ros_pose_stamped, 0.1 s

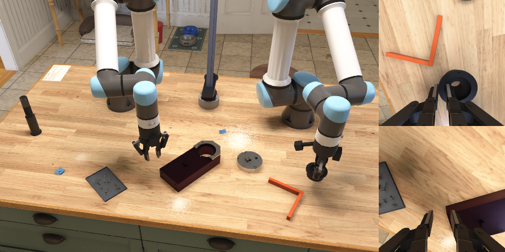R 492 -154 108, -1 1 -100, -57 82 1, 34. L 492 438 108, 0 1 -100, -98 19 0, 14. Camera 1408 142 1025, -76 -13 -64, -16 99 -1
right_pose: {position: {x: 0.4917, y: -0.1544, z: 0.1081}, orientation: {x: 0.297, y: -0.955, z: -0.005, w: 0.002}}
right_gripper: {position: 0.0342}
left_pose: {position: {x: 0.4920, y: 0.4377, z: 0.1079}, orientation: {x: -0.635, y: 0.772, z: 0.001, w: 0.003}}
left_gripper: {position: 0.0136}

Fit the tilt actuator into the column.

right_pose: {position: {x: 0.5004, y: -0.2025, z: 0.1091}, orientation: {x: 0.238, y: -0.971, z: -0.001, w: 0.002}}
left_pose: {position: {x: 0.4849, y: 0.3940, z: 0.1189}, orientation: {x: -0.615, y: 0.789, z: -0.002, w: 0.001}}
left_gripper: {position: 0.0000}
